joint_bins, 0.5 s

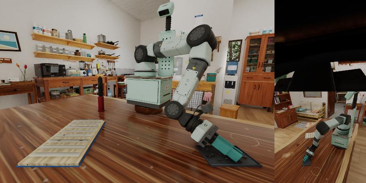R joints -75 81 -27 107 -19 -80 -155, 288 463 22, 16 90 -40, -98 18 0, 5. Camera 739 405 270, -82 -55 -16, -56 83 1

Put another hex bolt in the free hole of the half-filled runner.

123 110 128 148 139 148 133 14
